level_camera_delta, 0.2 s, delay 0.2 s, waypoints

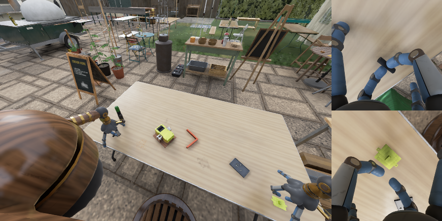R 686 829 94, 0 100 0, -89 0 46, 22, tips 0 -21 163, 147 0 157, 0 21 163, -146 0 157. L -445 849 529, 0 100 0, 90 0 -43, 7, tips 0 13 163, 115 0 177, 0 -13 163, -115 0 177. Base. Head 23 46. Camera 1643, 0 72 70, 100 0 0

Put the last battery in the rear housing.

R500500500500500500501t500499500i500500500m500500500r500500500 L525464503500499500493t500494496i500500500m500508494 B500500500 E499500
